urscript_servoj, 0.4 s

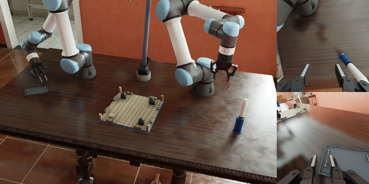R joints -96 7 135 89 63 28, 282 -626 65, 53 66 -53, 71 -69 -13, 26. L joints -46 -35 124 89 90 -51, 329 504 276, 0 -1 -100, 9 100 -1, 56. Camera 1724 400 1075, -80 -20 -56, -25 97 1
servoj([-1.6817, 0.1250, 2.3638, 1.5588, 1.0954, 0.4884]) # right
rq_move(177) # right
servoj([-0.8046, -0.6074, 2.1661, 1.5580, 1.5657, -0.8929]) # left
rq_move(89) # left

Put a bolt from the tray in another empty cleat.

servoj([-1.7034, 0.2007, 2.3696, 1.5972, 1.0814, 0.4726]) # right
servoj([-0.8026, -0.6077, 2.1661, 1.5590, 1.5678, -0.8907]) # left
